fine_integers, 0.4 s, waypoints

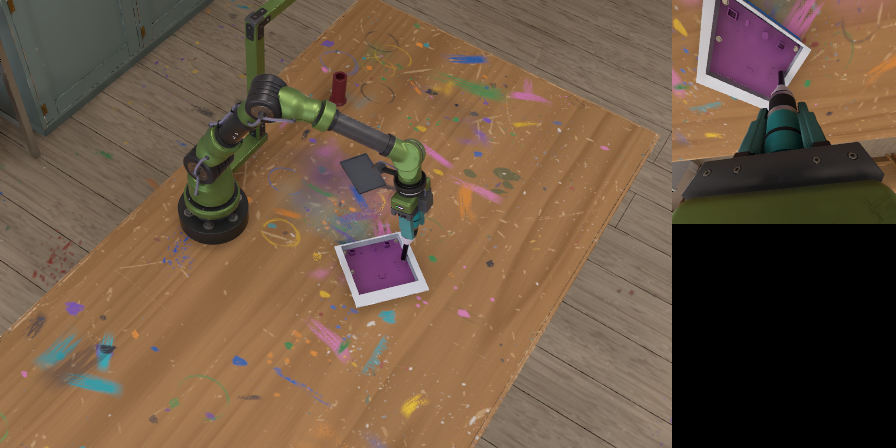R 455 152 167, 20 1 -98, -3 100 0, 39. Camera 841 -889 1657, -29 51 -81, 83 56 6
45495,15205,16718,-501,29386,35,3872

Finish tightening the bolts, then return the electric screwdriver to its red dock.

45603,15215,16099,-501,29261,112,2913
